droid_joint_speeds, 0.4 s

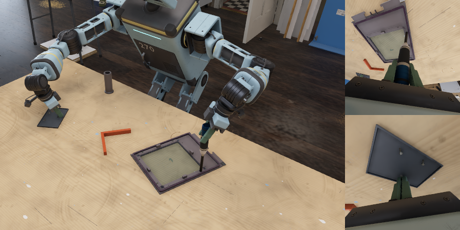R joints 110 12 -89 39 98 -95 -137, 614 -163 18, -33 10 -94, -29 -96 0, 2. L joints 98 80 -54 81 104 -86 -49, 511 542 189, 28 -33 -90, 76 65 0, 30. Torso joints 357. Base. Camera 1368 994 989, -66 -46 -59, -59 81 4

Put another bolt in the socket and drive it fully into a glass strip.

[0.00, 0.01, 0.00, 0.01, 0.00, 0.00, 0.00, 1.00, 0.08, -0.03, 0.05, -0.02, -0.03, -0.12, 0.04, 1.00, 0.000, 0.000, 0.000, 0.000]
